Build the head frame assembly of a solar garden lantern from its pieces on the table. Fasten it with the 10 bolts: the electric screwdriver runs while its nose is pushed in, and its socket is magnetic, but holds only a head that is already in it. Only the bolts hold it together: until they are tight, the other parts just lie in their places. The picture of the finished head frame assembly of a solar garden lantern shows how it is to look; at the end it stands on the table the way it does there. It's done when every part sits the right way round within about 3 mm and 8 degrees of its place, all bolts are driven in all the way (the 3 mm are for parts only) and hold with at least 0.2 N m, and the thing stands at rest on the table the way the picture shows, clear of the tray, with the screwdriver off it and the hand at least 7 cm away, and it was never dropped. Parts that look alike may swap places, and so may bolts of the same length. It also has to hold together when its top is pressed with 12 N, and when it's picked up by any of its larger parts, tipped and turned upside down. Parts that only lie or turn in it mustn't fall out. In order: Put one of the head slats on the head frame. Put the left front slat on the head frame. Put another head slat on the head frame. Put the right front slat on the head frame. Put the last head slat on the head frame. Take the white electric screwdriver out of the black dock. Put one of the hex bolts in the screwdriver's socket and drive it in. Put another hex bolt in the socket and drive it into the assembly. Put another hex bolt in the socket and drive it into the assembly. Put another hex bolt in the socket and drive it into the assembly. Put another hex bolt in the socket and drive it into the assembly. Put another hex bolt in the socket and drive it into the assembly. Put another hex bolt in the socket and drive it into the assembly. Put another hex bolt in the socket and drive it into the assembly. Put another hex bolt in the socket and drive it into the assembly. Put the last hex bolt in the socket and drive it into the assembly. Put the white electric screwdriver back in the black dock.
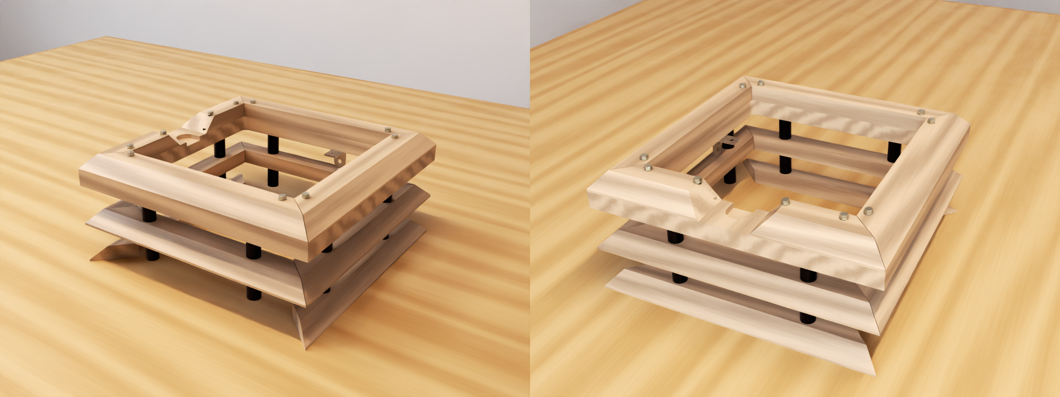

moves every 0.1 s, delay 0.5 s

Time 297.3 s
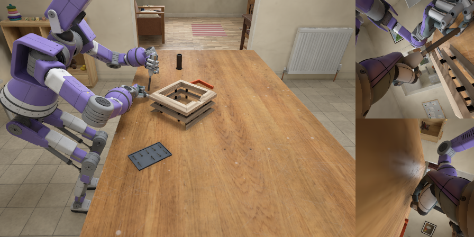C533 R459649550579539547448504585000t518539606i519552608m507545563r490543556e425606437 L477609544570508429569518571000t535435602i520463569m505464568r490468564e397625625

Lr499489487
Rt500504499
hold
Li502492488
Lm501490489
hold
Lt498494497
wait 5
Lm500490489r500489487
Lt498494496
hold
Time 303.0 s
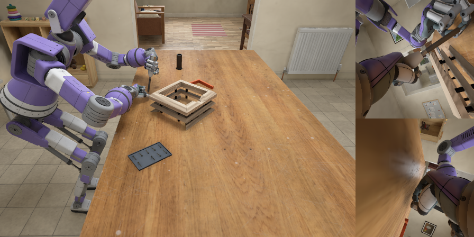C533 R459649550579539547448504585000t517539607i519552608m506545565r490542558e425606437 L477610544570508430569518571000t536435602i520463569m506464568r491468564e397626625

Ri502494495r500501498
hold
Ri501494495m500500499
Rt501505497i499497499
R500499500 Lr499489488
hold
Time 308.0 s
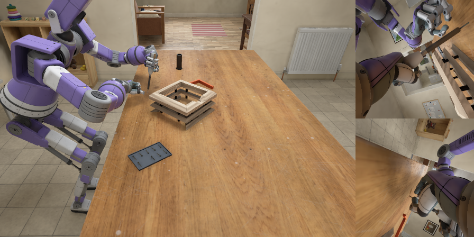C533 R453638540585543531457523587004t517534606i518561608m506543574r490540566e428591433 L477605545570509429569518571000t536435602i520463569m506464569r491468564e398623627

R501493470470506504500 L510486501502497499500e508490503
R496497464472505506500 L513485500502496499500r498489487
R491502459473504508500e496477509 L516487499502495499500m500490489
R490501458476503509500 L516483498502494498500
R487503456478502511500 L516486497503494499500t498494496e510488499
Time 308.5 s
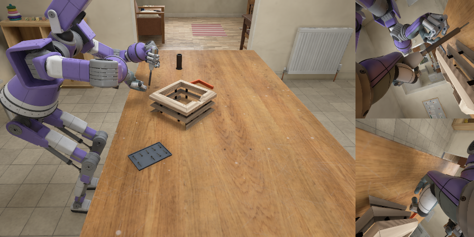C533 R460631527588547494469567568004t517534606i518561608m506543574r490540566e436563448 L480599545573509432566517573000t536435602i520463569m505464568r491468564e401620627

R486503455480502512500 L518484498503493498500
R486505456482502513500 L520485498503493498500r499489487
R488506456484501514500e495511479 L520487497503493499500m501490489
R491506454486501516500 L520485498503492498500
R496507454487501518500e491512474 L520485498503492498500
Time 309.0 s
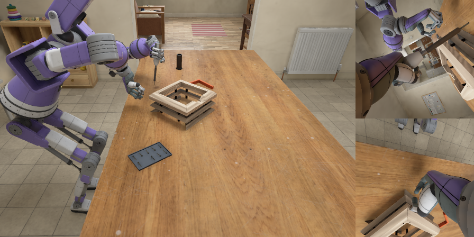C533 R455631504580550468460585534004t517534606i518561608m506543574r490540566e434551450 L488591544579508439560512579000t535435602i520463569m505464568r490468564e407615626

R502506455488501520500e490517474 L520486497503493499500e514485498
R511505456491501522500 L520488498503493499500
R519506457494501523500 L519490498503493498500
R525508457498501523500 L518493497503494498500
R527509457501501523500 L517495497503494499500
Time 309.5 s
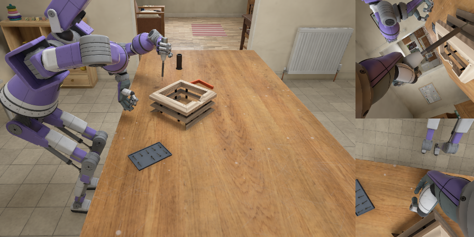C533 R449634482567558453440579513004t517534606i518561608m506543574r490540566e430554439 L498584543586507450550506586000t535435602i520463569m506464569r491468564e414609624

R529509458505500522500 L515498498503495500500m500490489
R530508460508499520500 L512499500502495499500r500489487
R530508459511499518500e505514503 L511501500502496499500
R527508461513499516500 L508503499501497500500t499495496e503496498
R525507465513498513500 L505503499501498500500r499489487
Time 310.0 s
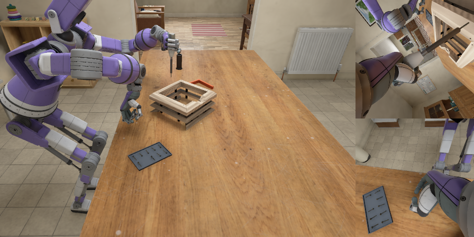C533 R457639456535577446411546507004t517534606i518561608m506543574r490540566e425562430 L510579542592506462539499592000t535435602i520463569m506464569r491468564e421603621

R521506472511498509500 L503501501
R514506481507499505500 L502504500m499490489
R508503489504499503500 Lt498495498i501492488
R504501496502499501500 L500500500
hold
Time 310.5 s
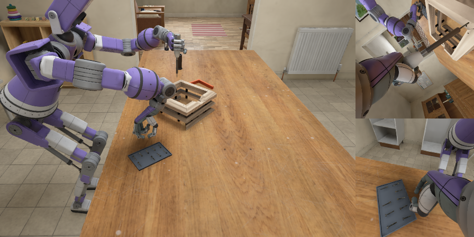C533 R470644435507594466401512512004t517534606i518561608m506543574r490540566e429570432 L515579542595505468532496595000t536434601i520463569m506464569r491468564e423602619

Lt498495497
hold
hold
hold
Lm500490489
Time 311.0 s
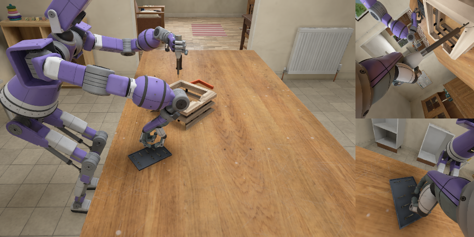C533 R474645430502597474401505512004t517534606i518561608m506543574r490540566e431575436 L516581542595505468532496595000t536435602i520463569m505464568r491468564e423602619

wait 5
Lm501490489
hold
hold
hold
Lr498489487
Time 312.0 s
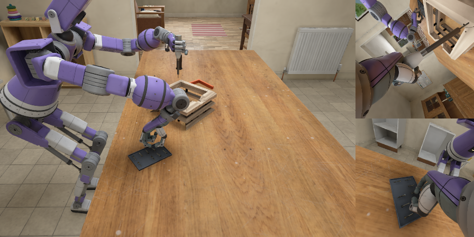C533 R474645430502596474401505512004t517534606i518561608m506543574r490540566e431575436 L516581542595505468532496595000t536435602i520463569m505464568r491468564e423602619

hold
hold
Lm500491489r499489487
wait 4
Lm499490489
hold
L500500499
L502500497
L506501495
L510502492
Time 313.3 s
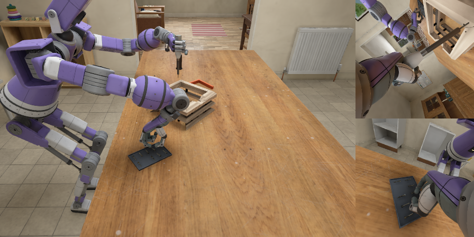C533 R474645430502596474401505512004t517534606i518561608m506543574r490540566e431575436 L516581542595505468532496595000t536435602i520463569m505464568r491468564e423602619

L512502490
L511502489m500491489
L509502490r500489487
L506502494
L503502497500499501500m501490489
L500502499i502493488
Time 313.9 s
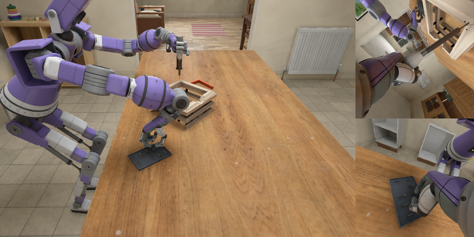C533 R474645430502596474401505512004t517534606i518561608m506543574r490540566e431575436 L519582539595505468532496595000t536435602i520463569m505464568r491468564e426602614

L499502499
L500503500r499489487
L500503500
L500503501
L500504500
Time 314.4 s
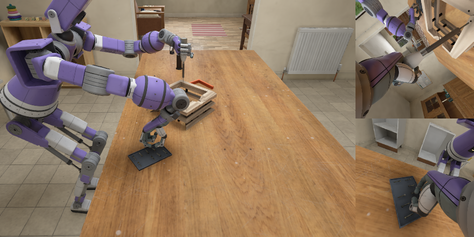C533 R474645430502596474401505512004t517534606i518561608m506543574r490540566e431575436 L522583535595506468532496595000t536435602i520463569m506464569r491468564e428603611

L500504500
Lm500491489
hold
hold
Lm499490489
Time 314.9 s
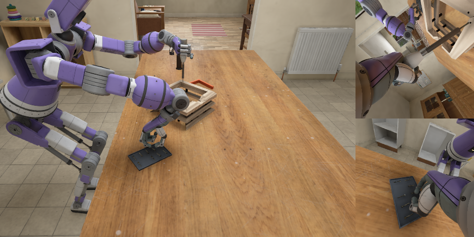C533 R474645430502596474401505512004t517534606i518561608m506543574r490540566e431575436 L522584536595506469532496595000t536435602i520463569m506464569r491468564e428603611

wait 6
Lt497496497m500491489
hold
Lr498489487
L500501500m501490488
L500498501
L500497502t498495498
Li501492488
L499499501
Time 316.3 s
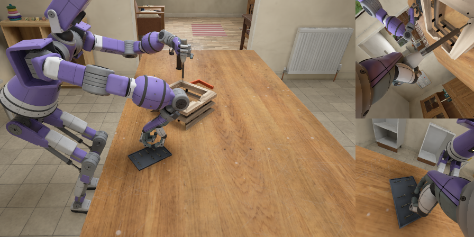C533 R474645430502596474401505512004t517534606i518561608m506543574r490540566e431575436 L522584535595506469532496595000t535435601i520463569m505464568r491468564e428603611

L499501500r499489487
L500502500m500490489
L500502500t499495497
hold
Lr500489488
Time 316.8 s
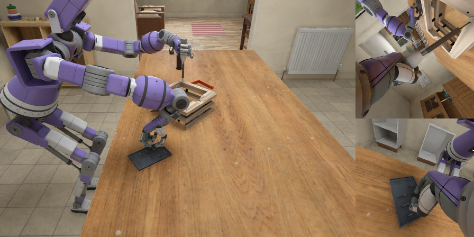C533 R474645430502596474401505512004t517534606i518561608m506543574r490540566e431575436 L522583536595506469532496595000t535435602i520463569m506464568r490468564e427603611

hold
L500502500
Lt498495496
hold
hold
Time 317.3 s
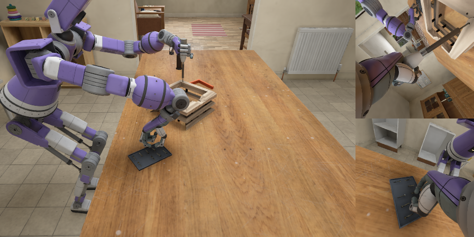C533 R474645430502596474401505512004t517534606i518561608m506543574r490540566e431575436 L522584536595506469532496595000t536435602i520463569m506464568r491468564e427603611

hold
hold
Lr499489487
hold
Lt499495498
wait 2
L500501500i502493488
L500499500t498495497
L500498499
hold
L500499500m499490489
L500501500
L500502500
L500502500
L500503500
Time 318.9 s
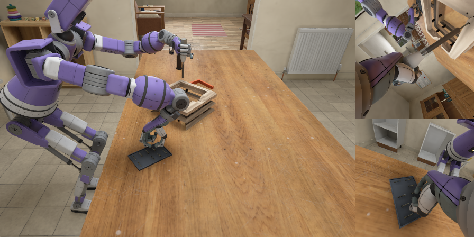C533 R474645430502596474401505512004t517534606i518561608m506543574r490540566e431575436 L522583536595506469532496595000t536435602i520463569m506464568r491468564e427603611

Lm500490489
hold
Lt498494496
hold
hold
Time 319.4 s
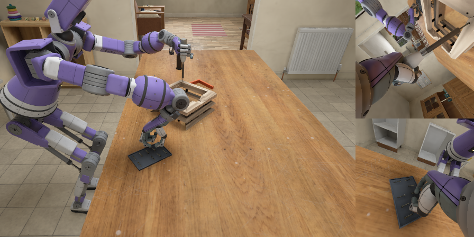C533 R474645430502596474401505512004t517534606i518561608m506543574r490540566e431575436 L522584536595506469532496595000t536435602i520463569m505464568r491468564e427603611

hold
Lm501490489
hold
hold
L500502500
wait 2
Lm500490489
hold
L500501500
L500500500r498489487
L501499500
hold
Lr499489487
L499500500
hold
L500502500
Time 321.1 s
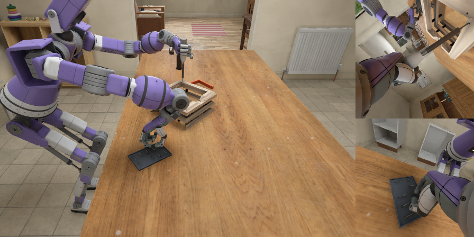C533 R474645430502596474401505512004t517534606i518561608m506543574r490540566e431575436 L522584536595506468532496595000t536435602i520463569m506464568r490468564e428603611

L500502500
hold
Li501492488
L500502500m499490489
Lt498495497
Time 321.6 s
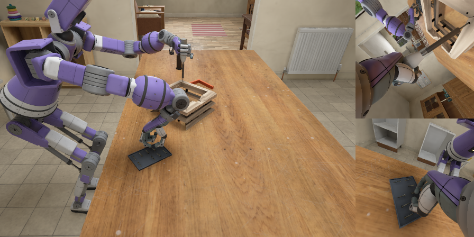C533 R474645430502596474401505512004t517534606i518561608m506543574r490540566e431575436 L522583536595506469532496595000t536435602i520463569m506464568r491468564e427603611

hold
Lm500490489r500489487
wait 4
Lr499489487
hold
Lm501490489
hold
L500500500
L500498500
hold
Li502493488m500490489
L500500500
L500501500
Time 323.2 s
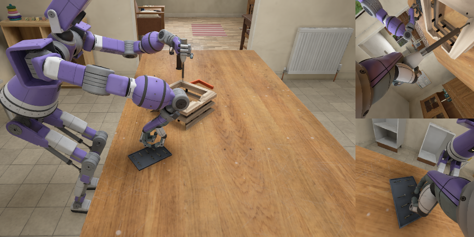C533 R474645430502596474401505512004t517534606i518561608m506543574r490540566e431575436 L522584536595506469532496595000t535435602i520463569m506464568r491468564e427603611

L500502500e500499502
hold
L500500500
hold
L500500500
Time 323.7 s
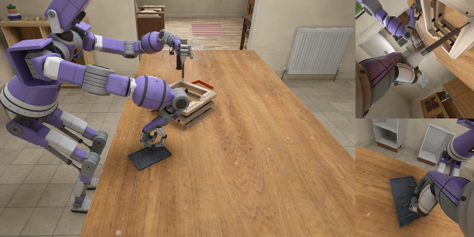C533 R474645430502596474401505512004t517534606i518561608m506543574r490540566e431575436 L522584536595506469532496595000t536435602i520463569m506464568r491468564e427603611

hold
hold
hold
hold
Lm499490489
hold
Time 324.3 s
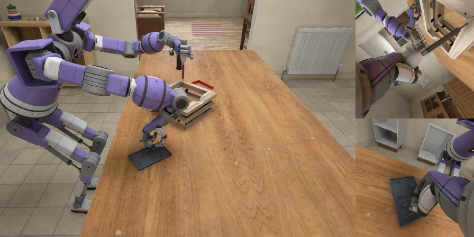C533 R474645430502596474401505512004t517534606i518561608m506543574r490540566e431575436 L522584536595506468532496595000t536435602i520463569m505464568r491468564e427603611

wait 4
Lm500490489
L500500500
L500502500
L500504500
L500505499
L500504499
L500504500
L500503500
Lm501490489
L501502499
L501504499
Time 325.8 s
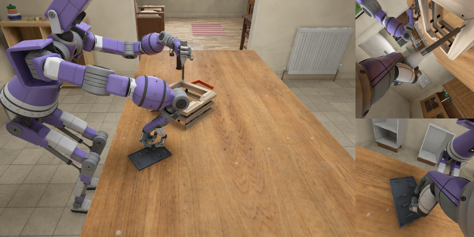C533 R474645430502596474401505512004t517534606i518561608m506543574r490540566e431575436 L522586536595506468532496595000t536435602i520463569m505464568r491468564e427605611

L501505499
L501507499
hold
L501505500m500490489
hold
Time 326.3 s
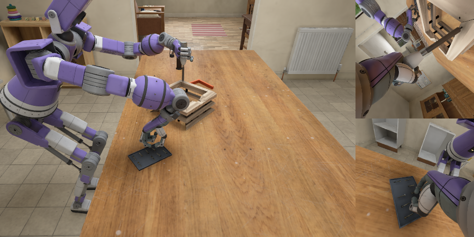C533 R474645430502596474401505512004t517534606i518561608m506543574r490540566e431575436 L522587536595506468532496595000t536435602i520463569m506464568r491468564e427605611

hold
hold
Li501492488
hold
hold
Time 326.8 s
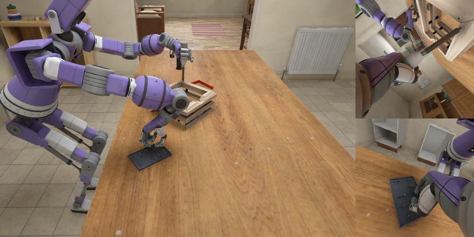C533 R474645430502596474401506512004t517534606i518561608m506543574r490540566e431575436 L523588536595507468532496595000t536435602i520463569m506464568r491468564e427605611

L500505500
hold
Lm499490489
Lr498489486
hold
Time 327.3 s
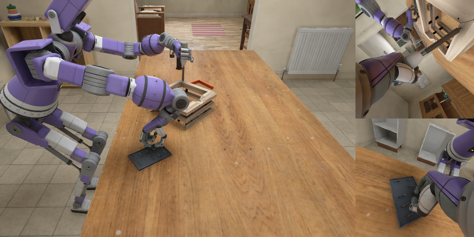C533 R474645430502596474401505512004t517534606i518561608m506543574r490540566e431575436 L523588536595507468532496595000t535435602i520463569m506464568r491468564e427605611

hold
hold
L501505499m500490490r499489487
hold
Lm501490489
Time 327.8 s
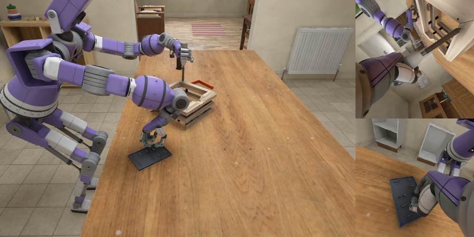C533 R474645430502596474401506512004t517534606i518561608m506543574r490540566e431575436 L523588536595507468532496595000t535435602i520463569m505464568r490468564e427605611

Lr500489487
L501505500
hold
Li502493488
hold
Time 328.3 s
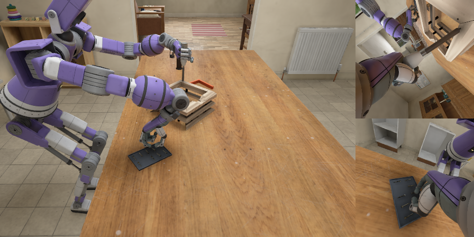C533 R474645430502596474401506512004t517534606i518561608m506543574r490540566e431575436 L523589536595507468532496595000t535435602i520463569m505464569r490468564e427605611

L500505499
hold
hold
L500506500
R500501499
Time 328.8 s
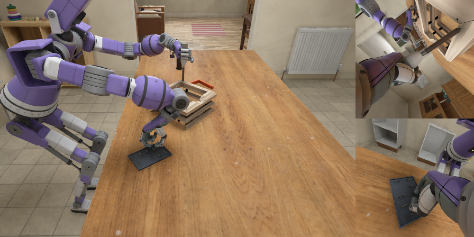C533 R474645430502596474401506512004t517534606i518561608m506543574r490540566e431575436 L523589536595507468532496595000t535435602i520463569m506464569r491468564e427605611

R500503496500499500500 L501505500499500499500t499495496
R500505491500497500500
R500507485500495500500
R500509480500494500500 L500506499
R501509484499495500500 Lm500490489
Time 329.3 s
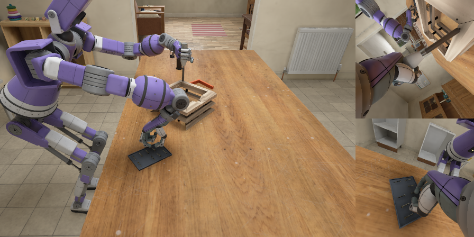C533 R474645430502596474401506512004t517534606i518561608m506543574r490540566e431575436 L523589536595507468532496595000t535435602i520463569m506464569r491468564e427606611

R500509491499497500500
R500509497 Lt498495498
R500508499
R501505501 Lr499489487
R500503501 Lt498495497
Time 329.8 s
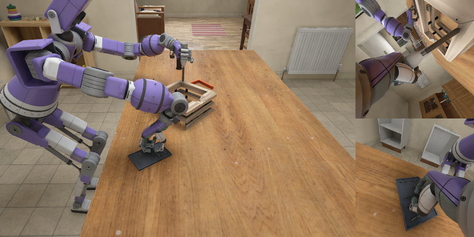C533 R474649423504596474400505504004t517534606i518561608m506543574r490540566e430577434 L523589536595507468532496595000t536434601i520463569m506464569r491468564e427606610

hold
hold
hold
L501506500
hold
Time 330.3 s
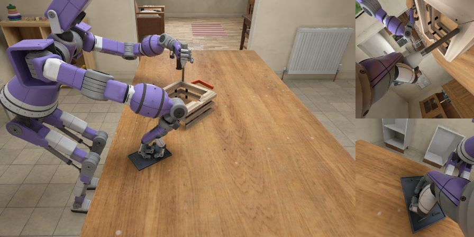C533 R474652422505596473400506503004t517534606i518560608m506543574r490540566e430579435 L523589536595507468532496595000t536435602i520463569m506464569r491468564e427606610

hold
Ri499500500
hold
R501501500t500505500i500496500
hold
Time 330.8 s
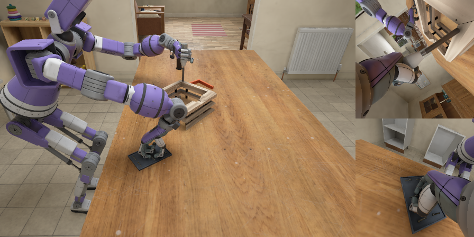C533 R474652422505596473400506503003t517534606i518560608m506543574r490540566e430579434 L523589536595507468532496595000t536435602i520463569m506464569r491468564e427606610

Ri500496500 L500506499
Ri500496500
Rt500501500i500496500 Li501492489
Rt500501500i500496500
Rt500503500
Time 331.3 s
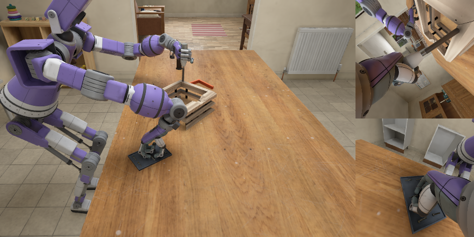C533 R474652422505596473400506503000t517536606i518558607m506543574r490540566e430579435 L523589536595507468532496595000t536435602i520463569m506464569r491468564e427606610

Rt500504500i500498500 Lm499491489
R500500500t500501499i500499499r500500499 Lt498494496
R500499500t501502498i501497498m500500497r500500497
R500495500
R500491499t500502499m500500497r500500497 L501505500
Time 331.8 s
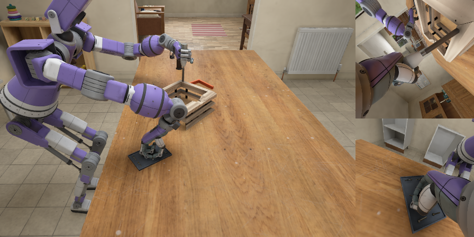C533 R474652422505596473400506503000t518539606i519553608m506543574r490540566e430579435 L523590536595507468532496595000t536435602i520463569m506464569r491468564e427606610

R500492499i500497499m500500497r500500497 Lm500490489
Rm500500497r500500497 Li502493488
R501499500m500500497r500501498 L501506499m501490489
Ri501497498m500500497r500501498e501496501
Rm500501498 Lt498495497e498508496
